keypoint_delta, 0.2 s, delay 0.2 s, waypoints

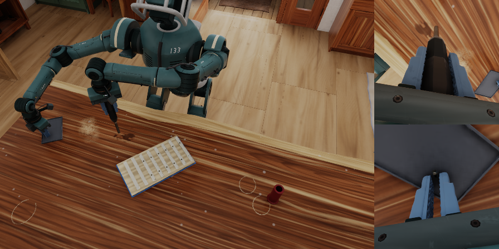R -697 1056 751, -1 100 0, 88 1 -48, 10. L -307 800 684, 0 100 0, -93 0 -37, 28. Base. Camera 1072, -1 80 61, 100 1 0

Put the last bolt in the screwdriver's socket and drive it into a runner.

R501500500496499501504499497 L501500501526499510473499489 B500500500
